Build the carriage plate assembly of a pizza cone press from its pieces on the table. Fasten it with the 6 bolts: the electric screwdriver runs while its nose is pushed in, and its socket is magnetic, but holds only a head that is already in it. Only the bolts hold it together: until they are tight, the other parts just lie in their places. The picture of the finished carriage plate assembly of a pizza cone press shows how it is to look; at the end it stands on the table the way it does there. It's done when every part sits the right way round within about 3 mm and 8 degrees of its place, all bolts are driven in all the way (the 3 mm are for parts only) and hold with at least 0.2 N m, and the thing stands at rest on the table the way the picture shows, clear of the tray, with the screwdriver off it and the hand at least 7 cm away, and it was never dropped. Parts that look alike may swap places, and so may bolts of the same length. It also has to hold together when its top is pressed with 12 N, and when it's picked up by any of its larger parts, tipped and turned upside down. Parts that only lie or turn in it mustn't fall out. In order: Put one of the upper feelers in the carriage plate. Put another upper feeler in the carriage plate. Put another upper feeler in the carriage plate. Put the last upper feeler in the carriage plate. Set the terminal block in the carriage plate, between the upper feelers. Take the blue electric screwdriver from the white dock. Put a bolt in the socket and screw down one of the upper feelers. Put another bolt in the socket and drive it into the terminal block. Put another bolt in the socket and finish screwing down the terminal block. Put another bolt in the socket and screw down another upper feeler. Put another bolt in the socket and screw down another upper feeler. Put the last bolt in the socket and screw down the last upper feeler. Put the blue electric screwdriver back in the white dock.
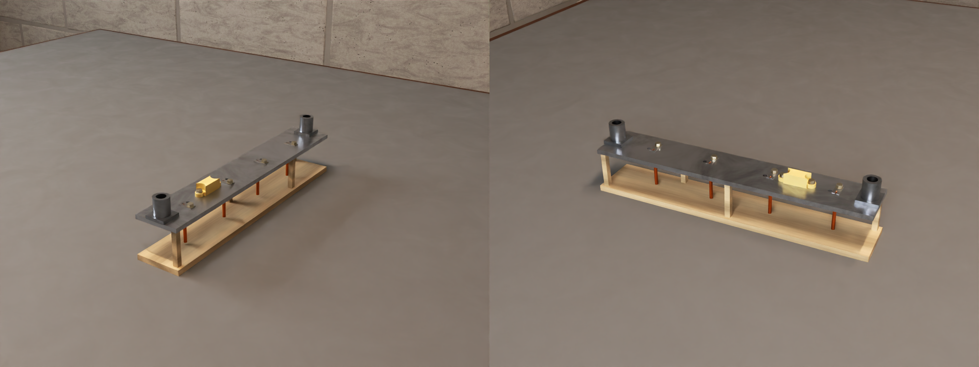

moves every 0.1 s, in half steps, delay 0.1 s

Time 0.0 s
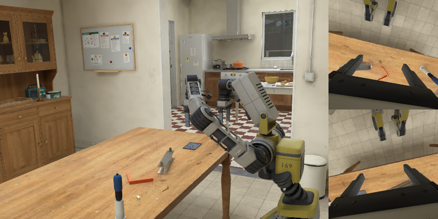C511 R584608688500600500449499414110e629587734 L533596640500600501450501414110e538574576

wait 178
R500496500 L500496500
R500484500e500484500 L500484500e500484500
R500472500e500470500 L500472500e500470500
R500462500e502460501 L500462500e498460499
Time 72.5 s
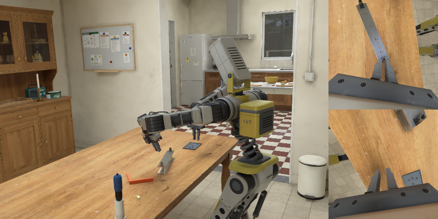C511 R552651752499600501421498561018e615568773 L488645684532590530568501427010e487583599

R570554521498520499500
R557564518500514500500e537524509
R539562513500508500500 Le500496500
R522556507500506500500
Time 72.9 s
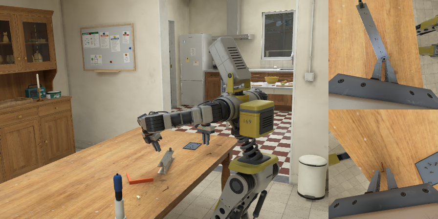C511 R567662757499600500431499572018e628573777 L488645684532590530568500427010e487582599

R508544503
R501524503
R499512502
hold
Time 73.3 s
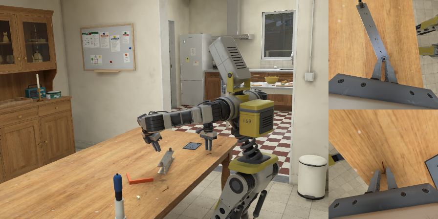C511 R570671758499600500433499574018e629578777 L488645684532590530568500427010e487583599

hold
hold
hold
R500500500
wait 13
R500508500e491498499
R500518500
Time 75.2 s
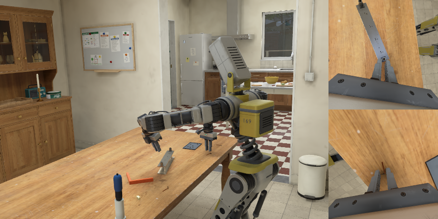C511 R570672758499600500433499574018e628578777 L488645684532590530568501427010e487583599

R500528500e494522498
R502534501e503536499
R501526503
R499514502
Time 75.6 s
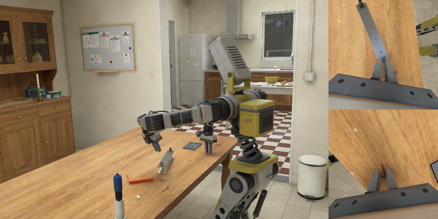C511 R570678758499600500433499574018e627582777 L488645684532590530568500427010e487583599

hold
hold
R500504500500500500482
hold
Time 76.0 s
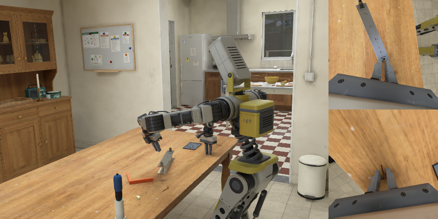C511 R570679759499600500433499574018e627583777 L488645684532590530568501427010e487583599

hold
hold
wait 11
L500500500500500500513
R502500501 L502500501498496499500
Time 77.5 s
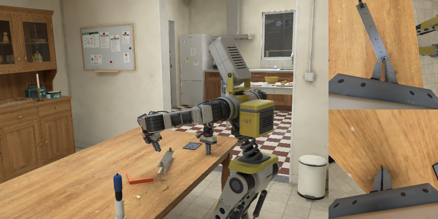C511 R570679759499600500433499574002e627583777 L488645684532590530568501427010e487583599

R502492501 L507498504494488494500
R498482499500496500500 L512494510490476486500
R495470492499490502500 L518492516484460480500
R488464485498478506500 L525490521476448475500
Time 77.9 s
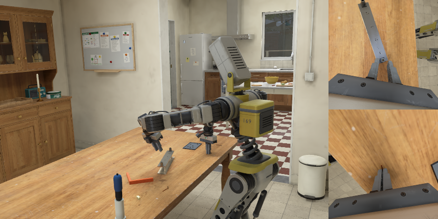C511 R570677759499600500432499573002e628582777 L489644685534589530575494434023e486583600

R479462477498460511500 L530488524472440470500
R470466466499442516500 L530488527470436469500
R464470456500430522500 L531488525468436468500
R462472452503422525500 L531488525466436468500
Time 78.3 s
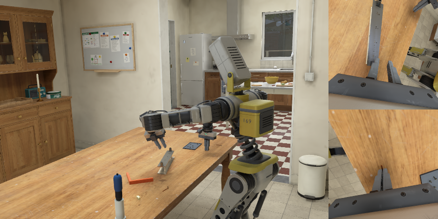C511 R566670754492600498414494551002e629579777 L495642690540587528591467474023e484583605

R461472451504418527500 L530488524464436467500e491492528
R461472451509418527500 L529488526461436468500
R459474450513420528500e482486498 L529488526460438469500
R459474450516422530500 L531490525460438469500
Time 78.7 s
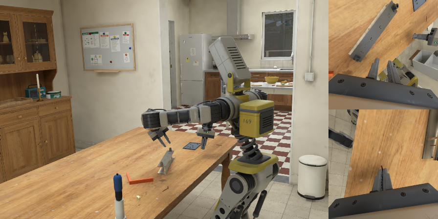C511 R559664744477597493403477501002e628577777 L501639695547585526583448521023e483582611

R461474451518422531500 L530490527460438469500
R462474452523424531500 L531490525457440470500
R458472454526426533500e474484493 L530486527456440472500
R459472452530428534500 L529486526455442471500e496496528
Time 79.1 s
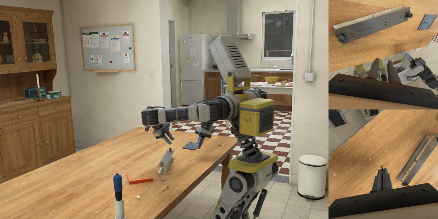C511 R549658732460591487432461438002e623575776 L509636701555580524543448574023e482580617

R459472452533428533500 L530488524453442470500
R459470452535430534500 L531488525454444472500
R461472453537434536500 L534494522454448475500
R463472457535440534500 L532500523461458479500
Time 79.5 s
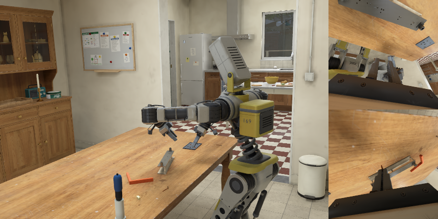C511 R540652722446582482485470406002e616571774 L516634707562576522496475597023e481579623

R469478463533450531500e482512495 L535512520470470483500
R478484471525464524500e491522499 L534522517483480489500
R486490481516478515500 L530528512493490496500
R492494490509488508500 L523524508
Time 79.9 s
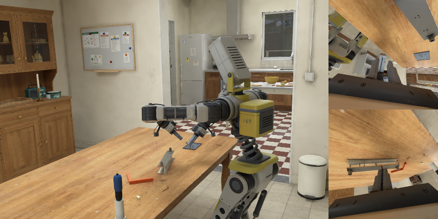C511 R534647715437575479524493403002e612573773 L522635711565573521472498596023e481579630

L516514505500500500500
L509508501
hold
hold
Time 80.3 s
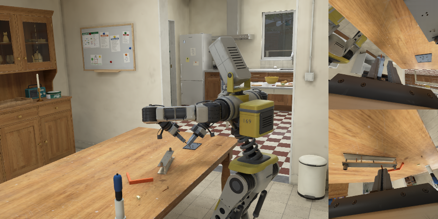C511 R532646713434572478531500405002e611574773 L527639713566572521470500595023e481580632

hold
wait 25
L502502501
L504506500
L511512502
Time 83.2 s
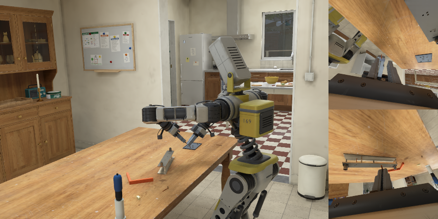C511 R532646713435572478531500405002e611574773 L527639713566572521470500595023e481580632

L515514503501500498500
L512512503
L508508503
L503506502
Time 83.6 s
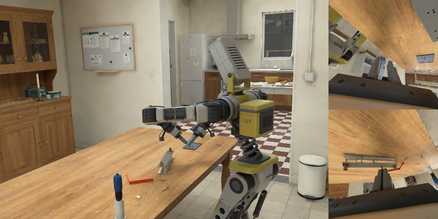C511 R532646713435572478531500405002e611574773 L530642713566572522470499595023e481582633

hold
hold
L498500499500500500477
hold
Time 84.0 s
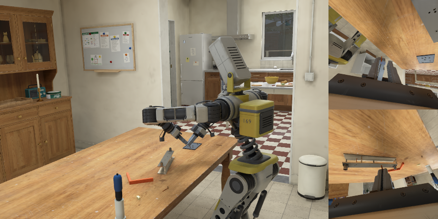C511 R532646713435572478531500405002e611574773 L530643714566572522470499595019e481582633

hold
hold
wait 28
R501500498500500500514
R501500498500500500508
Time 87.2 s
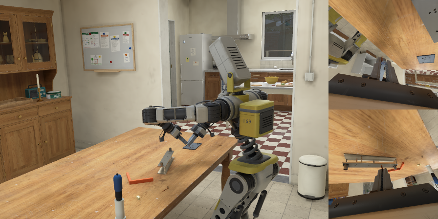C511 R532646713434572479531500405002e611574773 L530643713566572521470500595014e481582633

hold
hold
hold
R501498503
R503494502
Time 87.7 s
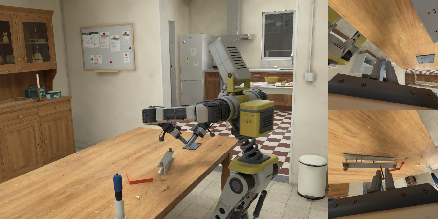C511 R532646713434572478531500405010e611574773 L530643713566572522470499595014e481582633

R509488504 L500500500502504501500
R518482509497502498508 L496502500504508505500
R529482521488512492500 L487504499512518510500
R538484534482524488500 L478504498520530517500
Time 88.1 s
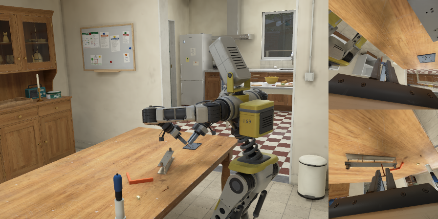C511 R534644714435573478530499405014e614571773 L529643713566572521472498596014e481582633

R541494548470540480500 L469506497527544525500
R541504558461552472500 L460510496534556529500
R541514565456562469500 L457512493535564530500
R542518568456568469500 L455512492534568529500e501494510
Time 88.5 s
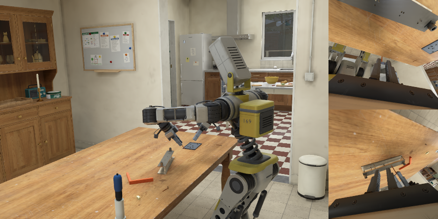C511 R544642725441578480495472404018e626568776 L522645712557580515512473596014e481582634

R545520570457572467500 L454510494531570530500
R547520571459572468500 L457510493529572528500
R547518571462574471500e552502498 L457512493527574525500
R545518570465576470500 L455510492524576522500
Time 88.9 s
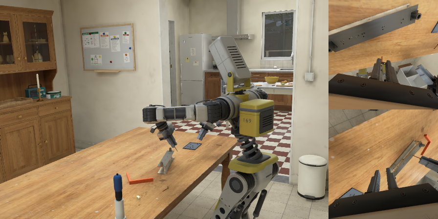C511 R553646738449584483447453430018e639569777 L513647710547588508558462572014e481581636

R544518569466578471500e547518497 L455508492522576521500
R546520568468578472500 L455508492520576520500
R549522572470580473500 L457510493517574518500
R546520573472580473500 L462512497512566515500
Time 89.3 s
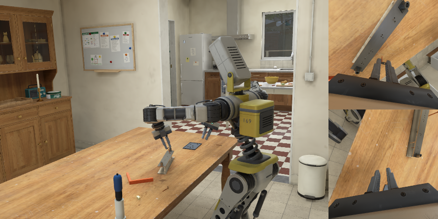C511 R564651755460591488409459494018e650572776 L502649708533594499593468515014e482582639

R545520570476580475500 L471520498508552510500
R544520569479582474500 L481524497506536506500
R543520570480584475500 L491526496502520504500
R543518573484586477500 L498526499e502502508
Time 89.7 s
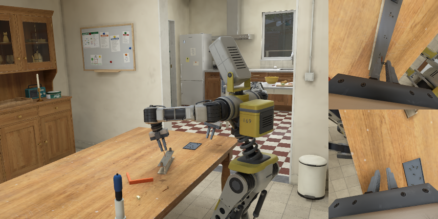C511 R574655771472595491419481555018e655573775 L496654708525597494595474480014e482583641

R546516573486586477500 L500520500
R547516571488586478500 L500510500
R545518567490586479500
R544518569494586480500 L500502500
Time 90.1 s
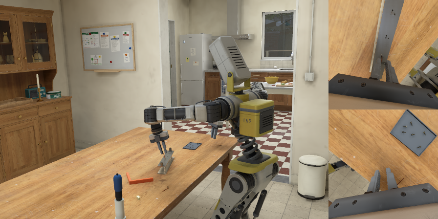C511 R583658784482598495460497592018e657574775 L496657708524597494594475479014e483584642

R544516569496586481500
R543516566499584483500
R537522557501572487500
R529530547502558489500
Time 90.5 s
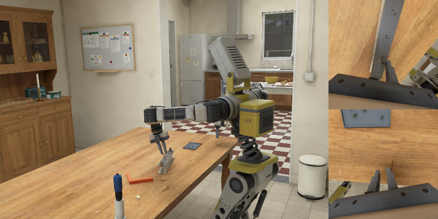C511 R593663801495600499530502595018e655575775 L496658708524597494594475479014e483584642

R518538531503538492500
R509538515502520497500
R504530505501508498500e494522501
R502520501
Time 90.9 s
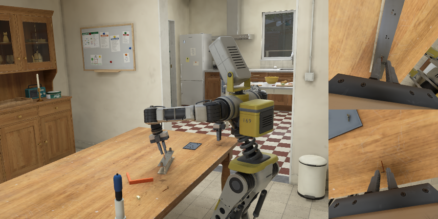C511 R597670806500600501553499585018e652578776 L496658708524597494594475479014e483584642

R500508500
hold
hold
R500502500
hold
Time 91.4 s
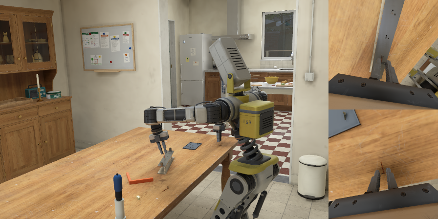C511 R597672806500600501553499585018e652581776 L496657707524597494594475479014e482585642

hold
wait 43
L501502498
L501504498499500497500
L501506498
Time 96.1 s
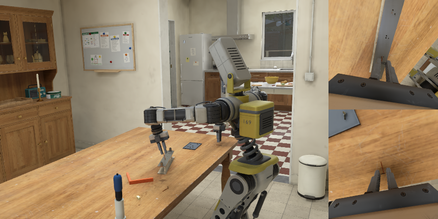C511 R597672806500600501553499585018e651581776 L496658707525597494594475479014e482585642

L502504501
hold
L501504503
L498504499
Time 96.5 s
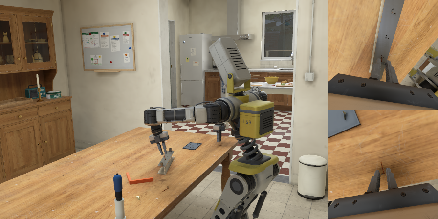C511 R597672806500600501553499585018e651581776 L496658707525596493594474479015e483585642

hold
L497504498
L497504501
hold
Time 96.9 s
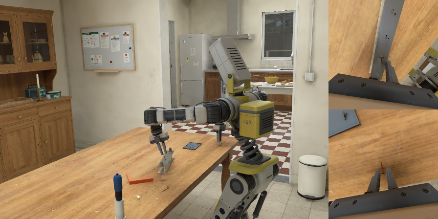C511 R597672806500600501553499585018e651581776 L496658707526596494594473479015e483585642

L497504498
L497504498
L497504501
hold
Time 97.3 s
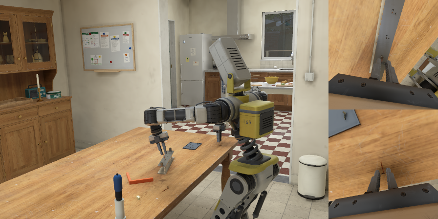C511 R597672806500600501553499585018e651581776 L496658707526596494594473479015e483585642

L499504497501500503500
L502504497504500512500
L507504497505500522500
L509504497504500527500
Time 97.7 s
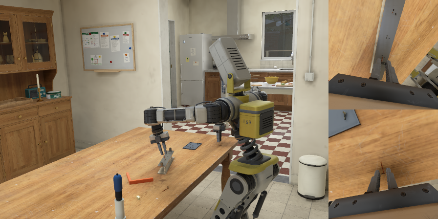C511 R597672806500600501553499585018e651581776 L496658707520598496596479479015e482585641

L509504497504500524500
L509506497504500519500
L507506497504500517500
hold
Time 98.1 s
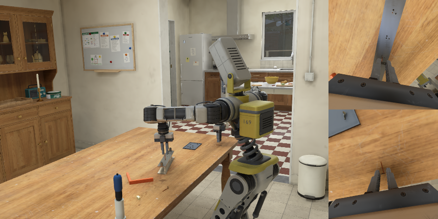C511 R597672806500600501553499585018e651581776 L498658707503600499598497478015e482582641

hold
hold
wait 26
L500504500502500501500
L500500500505500503500
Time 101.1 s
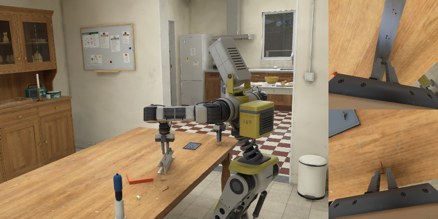C511 R597672806500600501553499585018e651581776 L498658707500600500598499478014e482582641

L497498501506500499500
L494498501500500486500
L494500501495500478500
L494500501496500476500
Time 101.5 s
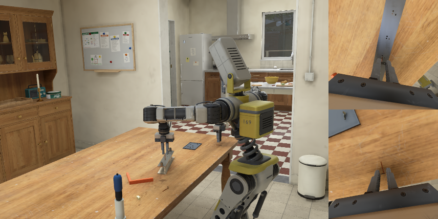C511 R597672806500600501553499585018e651581776 L497658707504600501598497478014e482582639

L494500501495500478500
L494500501494500480500
R500500500 L497502501495500485500
L497506501
